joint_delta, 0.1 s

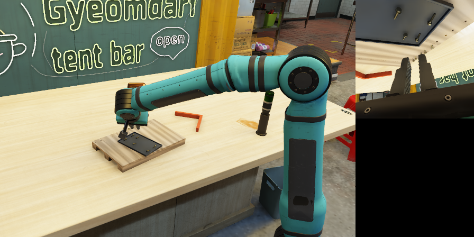R joints -30 6 111 -48 57 94, 708 211 84, 50 -43 -75, 64 77 -1, 14. Base. Camera -257 784 725, 68 -56 -47, -60 -80 7

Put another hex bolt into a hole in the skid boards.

R463551472434668705500 B500500500
